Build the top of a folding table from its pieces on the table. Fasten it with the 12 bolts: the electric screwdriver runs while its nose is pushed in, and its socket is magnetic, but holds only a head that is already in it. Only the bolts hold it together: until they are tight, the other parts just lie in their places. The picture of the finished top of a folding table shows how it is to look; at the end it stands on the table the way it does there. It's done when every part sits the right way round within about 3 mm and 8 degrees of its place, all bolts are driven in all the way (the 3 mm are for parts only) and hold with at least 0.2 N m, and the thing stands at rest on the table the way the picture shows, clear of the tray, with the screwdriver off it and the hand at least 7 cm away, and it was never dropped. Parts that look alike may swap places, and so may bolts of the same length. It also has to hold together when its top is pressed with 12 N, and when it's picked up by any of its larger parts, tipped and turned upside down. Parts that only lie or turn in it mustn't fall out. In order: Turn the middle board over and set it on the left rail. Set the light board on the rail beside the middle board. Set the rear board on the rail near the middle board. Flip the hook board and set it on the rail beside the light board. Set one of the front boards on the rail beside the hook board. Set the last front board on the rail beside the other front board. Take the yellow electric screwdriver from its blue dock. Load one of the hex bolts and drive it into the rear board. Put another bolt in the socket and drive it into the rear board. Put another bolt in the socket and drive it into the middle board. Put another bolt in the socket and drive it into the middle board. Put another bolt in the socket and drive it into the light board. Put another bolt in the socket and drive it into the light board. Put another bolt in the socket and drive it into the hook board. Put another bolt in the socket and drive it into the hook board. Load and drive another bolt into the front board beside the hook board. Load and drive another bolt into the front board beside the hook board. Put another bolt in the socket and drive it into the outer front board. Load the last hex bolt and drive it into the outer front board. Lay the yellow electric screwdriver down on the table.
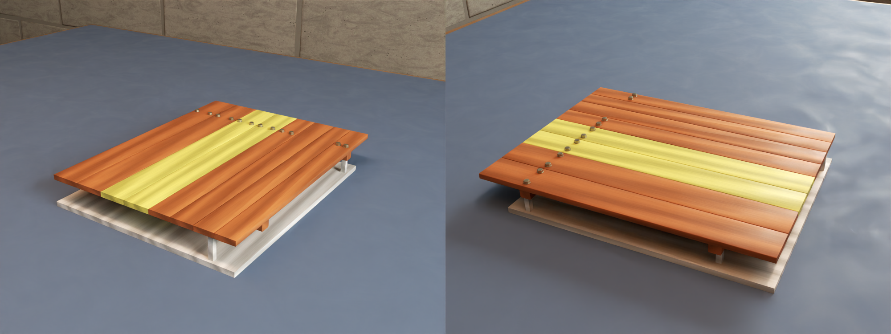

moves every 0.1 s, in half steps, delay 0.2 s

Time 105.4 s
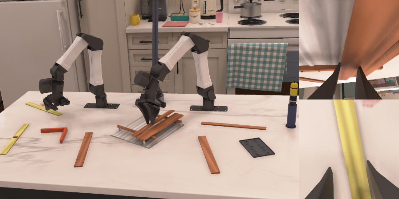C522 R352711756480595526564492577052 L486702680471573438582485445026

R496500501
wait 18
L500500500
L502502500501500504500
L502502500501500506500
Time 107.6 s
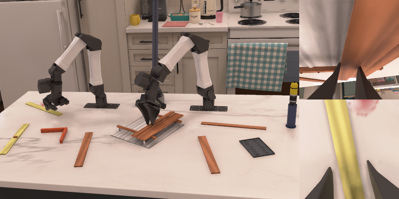C522 R352712759483595527564490576052 L486702679471572437582485445026

hold
hold
L500500500500500502500
hold
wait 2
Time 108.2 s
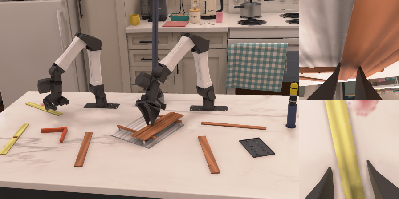C522 R352712759483595527564490576052 L486703679469571437582487445026

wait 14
L500498502
L501496506502500502500
L503494505502500500500
L503494503
L500496502
L500502500
L502506500
hold
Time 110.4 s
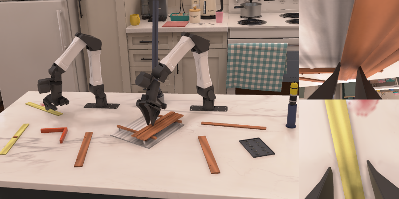C522 R352712759483595527564490576052 L487703680469572438582487445026

hold
L500504502500500498500
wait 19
L502506502500500498514
L502506502500500498507
hold
L504506499
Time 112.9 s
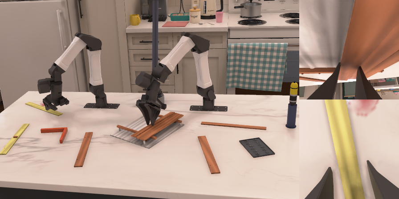C522 R352712759483595527564490576052 L486703680469572438582487445026

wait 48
L502500500
L500494500500500500497
L495482497502500500507
L484466491504502501487
L469460480509504506500
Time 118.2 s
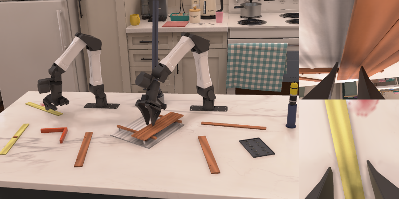C522 R352712759483595527564490576052 L487703680469572438582487445030

L459470470518506506490
L463494461525508503500
L472516457528506498495
L486526464523504495500
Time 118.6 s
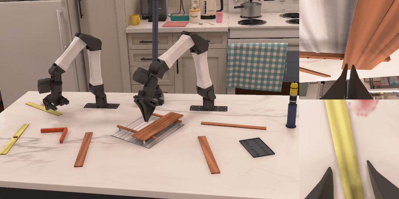C522 R352712759483595527564490576052 L481696676465574443581494442004

L494524473518502496500
L501514484510500498500
hold
L502504498
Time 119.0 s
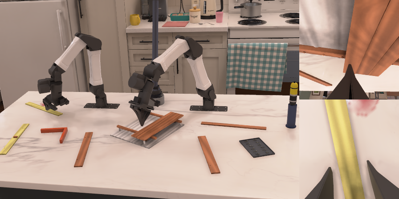C522 R352712759483595527564490576052 L477699670464582455579502439000

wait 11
L502510500
L502518500
L502520500
L504520499
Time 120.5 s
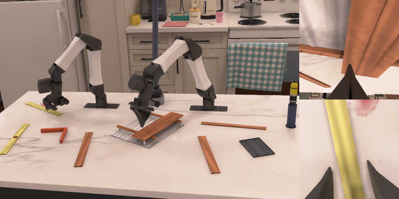C522 R352712759483595527564490576052 L477700668464583457580503439000

L506520501503500497500
L511524504505500495500
L514528507507502492500
L519534512508500490500
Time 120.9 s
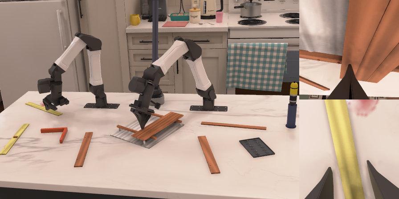C522 R352712759483595527564490576052 L478703668465583458580503440000

L519536514510500490500
hold
L516528509507500492500
L509516504503500495500
L504506501502500498500
L502496500
L502486500500500500500
L501476496
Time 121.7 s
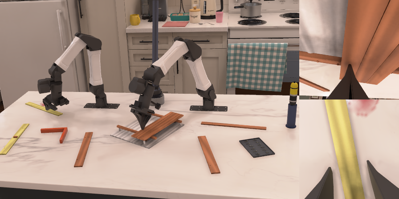C522 R352712759483595527564490576052 L478703668465583458579503439000

L500478498498500502500
L498482498
L501486496
hold
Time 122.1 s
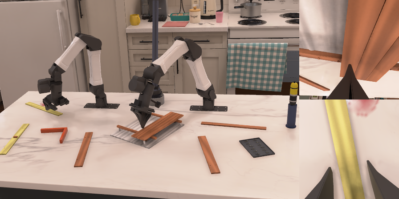C522 R352712759483595527564490576052 L478701669465584459579503439000

hold
hold
L500490498
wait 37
R498502500500500500503
R497506503
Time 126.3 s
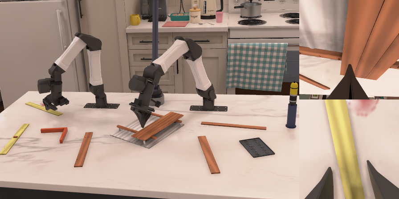C522 R352712759483595527564490576052 L478701668465584458579503439000

R497514503502500500491
R498524502
R500528502502500500494
R499524504
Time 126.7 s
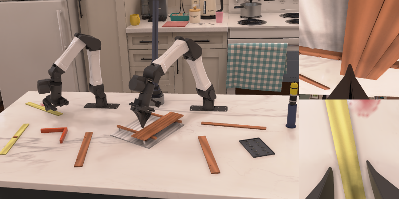C522 R351713759483595527564490576046 L478701668465584458579503439000

R499514504
R498510500
hold
R498510502
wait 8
R498510502500500502460
R498510502500500502460
R500510502502500500460
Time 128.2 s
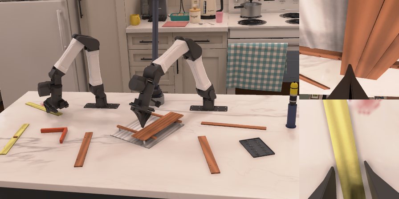C522 R351716759483595528564489576044 L478701668465584458579503439000

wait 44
R501506504 L502490498
R500498502 L503490497500498500500
R502484498500500500500 L514484491502494500514
R502460491498502502500 L530476477505488503509
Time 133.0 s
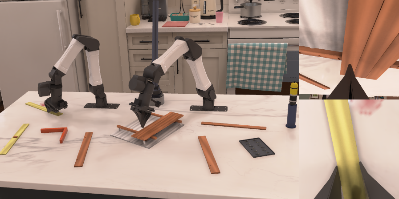C522 R351716759482594527564490576031 L478700668465584458579503439000

R503440475493504508500 L549472463505482503517
R508432449488506513500 L563470458507478503500
R517434427483508514500 L571466458507476503510
R529436416479512515500 L574466462507476503500
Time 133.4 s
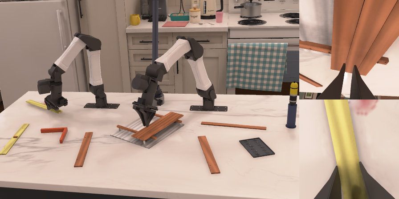C522 R352711757482595527565491575031 L484698664467585458584505445017

R535434413475516516500 L578466465504476501508
R538432418471518516500 L579468467504478501500
R540434426468518515500 L582470472504480501507
R545438431468518511500 L583472476506478501500
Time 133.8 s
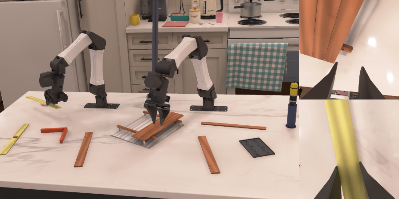C522 R357698742474595515571508570031 L498693656474586457591507460035

R547440433465518507500 L584472482506478501500
R546438435464518506500 L583472486504478501500
R544436437465520501500 L586474490504478501500
R546438439465520497500 L584476492506478501500
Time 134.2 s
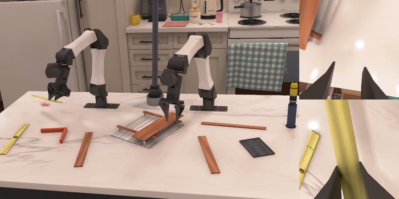C522 R365687727468595497577528557031 L515688651481588457596508474042

R549440443466520495500 L585480496508478500505
R552444448468518493500 L582482501506480501500
R550446448467518489500 L583482507505480503497
R550448446468518484500 L584484511505478505500
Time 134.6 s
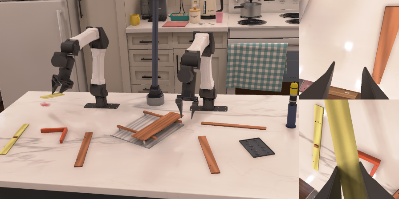C522 R374676715467592480584538538031 L532684649487590459599509489046

R551448444470518482500 L587492516507476505500
R555452443473518479500 L588502520509476504500
R561458442477518476500 L587508522509474506500
R567466441480518472500 L581512526508474509500
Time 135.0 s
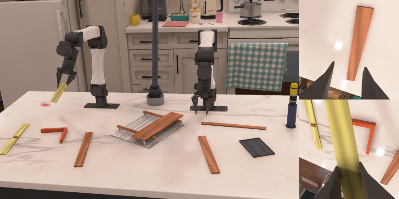C522 R384665705473589464591536519031 L549682650492591460599511505043

R571472440483516469500 L571514528508474510500
R575478439487516468500 L564518529506472511500
R577486439491516467500 L557520527506470509500
R580496442496516464500 L551524528506470509500
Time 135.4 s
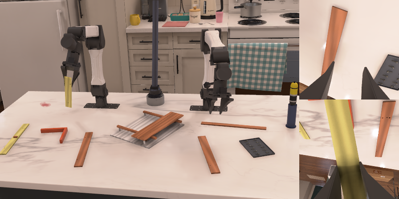C522 R395659695483587454597522505031 L564684654494593464597514521043

R581506448503514465500 L548526525506472509500
R586514453509512465500 L546528525506472509500
R589522457515512466500 L542528524504470507500
R590530460520512467500 L536526523504470507500
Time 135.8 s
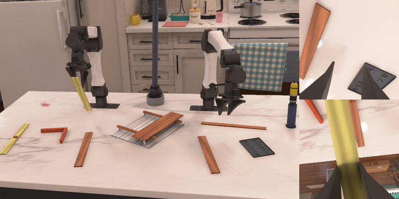C522 R412658682500588452600496492031 L576689660495595468589519543043

R589538465522512469500 L531526522506470507500
R588546473525512472500 L527526523506470507500
R588552479528512476500 L527526523506470507500
R585556486530512479500 L525526523505470505500
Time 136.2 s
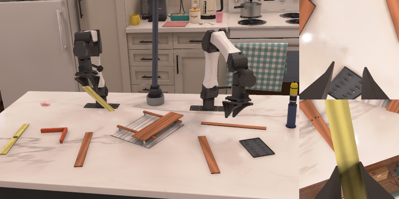C522 R427662675514591461596478483031 L583694664497596471579520558043

R585558494533512481500 L525524523505470505500
R584560501535512482500 L521524524507470505500
R583560505536512484500 L521524524507470505500
R577558508536512488500 L520524528507470503500
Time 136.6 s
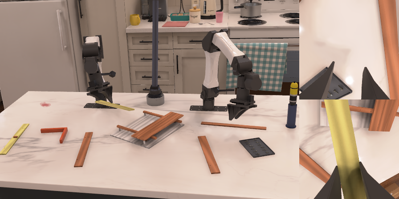C522 R446674672527594480589468468031 L589700670499597475563520575043

R576558512537512490500 L521524532509470502500
R577562514537514492500 L521524532509470502500
R575568515536514494500 L521524532508470500500
R570570514535516499500 L524524536510472498500
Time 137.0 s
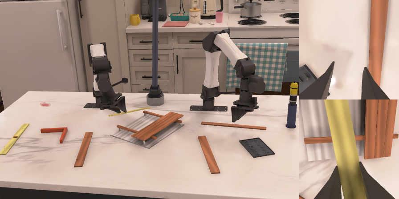C522 R459685673533594499584470455031 L593704674500598480548517586043

R560562514531514500500 L522520534512476498500
R545546511522512499500 L516514527508482498500
R529528504514508497500 L510508516506490499500
hold
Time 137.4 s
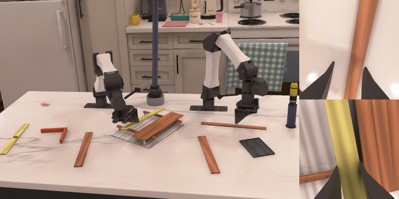C522 R473700676535592519578483440031 L597709682504599488529510595043

R508504500 L501502506
L501502504500498500500
R504502501502500500500
hold
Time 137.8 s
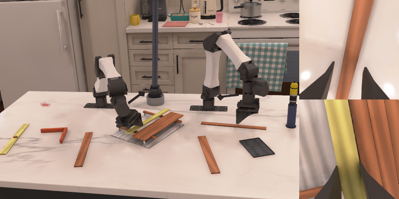C522 R476703677536590523576486436031 L598710684505599490526508596043

hold
hold
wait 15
R504502501500500498500
R502504500497500497500
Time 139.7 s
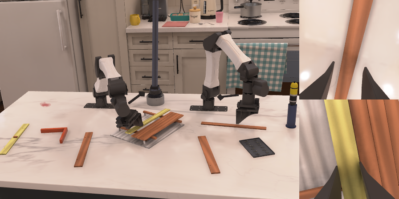C522 R476703677536590523576486436031 L598711684504599491525508596043

R502506502497500495500
R505500503496500493500
R504494501496500493500
R502494500
